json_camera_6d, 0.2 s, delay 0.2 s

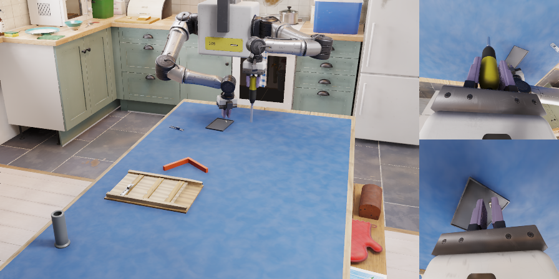R 84 -130 2334, -6 83 56, 96 -11 26, 13. L 197 -252 2051, -3 93 36, -96 -12 24, 32. Base. Camera 877, 0 -91 -41
{"right": {"position": [0.084, -0.130, 2.334], "rotation": [-0.276, -0.550, 0.788, 0.959, -0.109, 0.260], "gripper": 0.013}, "left": {"position": [0.197, -0.252, 2.051], "rotation": [-0.270, 0.343, -0.900, -0.962, -0.122, 0.243], "gripper": 0.032}, "base": [0.000, 0.000, 0.000]}

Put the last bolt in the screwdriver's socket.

{"right": {"position": [0.091, -0.140, 2.308], "rotation": [-0.279, -0.253, 0.926, 0.960, -0.113, 0.258], "gripper": 0.013}, "left": {"position": [0.197, -0.253, 2.051], "rotation": [-0.269, 0.342, -0.900, -0.963, -0.123, 0.240], "gripper": 0.000}, "base": [0.000, 0.000, 0.000]}
